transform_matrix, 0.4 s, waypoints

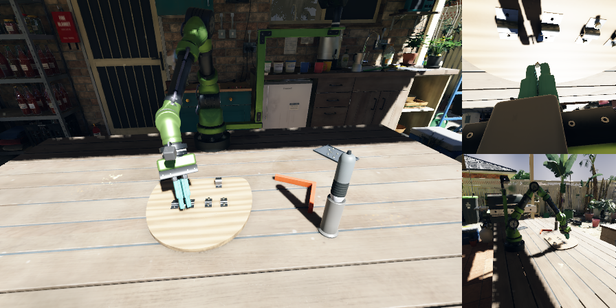R 467 -68 53, 45 15 -88, -31 95 0, 6. Camera 906 29 422, -88 5 -47, 7 100 -2
matrix: -0.839 -0.310 0.448 0.467 -0.273 0.951 0.147 -0.068 -0.471 0.001 -0.882 0.053; gripper: 0.006

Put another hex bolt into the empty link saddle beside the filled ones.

matrix: -0.993 -0.081 0.084 0.457 -0.080 0.997 0.009 -0.063 -0.084 0.002 -0.996 0.049; gripper: 0.005
